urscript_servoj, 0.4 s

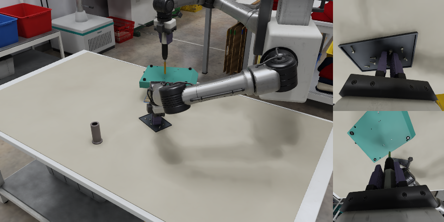R joints 109 36 -98 98 104 -98 -7, 524 -182 352, -4 -10 -99, -92 38 0, 28. L joints 76 14 -106 82 75 -70 100, 532 28 17, 5 4 -100, -46 89 1, 12. Torso joints 312. Base. Camera 228 1299 899, 17 -83 -53, -98 -19 -1
servoj([1.8960, 0.6337, -1.7074, 1.7027, 1.8220, -1.7092, -0.1277]) # right
rq_move(178) # right
servoj([1.3275, 0.2506, -1.8514, 1.4262, 1.3008, -1.2195, 1.7532]) # left
rq_move(221) # left
set_torso([0.312])
set_base([0.000, 0.000, 0.0000])

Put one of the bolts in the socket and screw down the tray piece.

servoj([1.8970, 0.6337, -1.7064, 1.7017, 1.8229, -1.7098, -0.1284]) # right
rq_move(255) # right
rq_move(237) # left
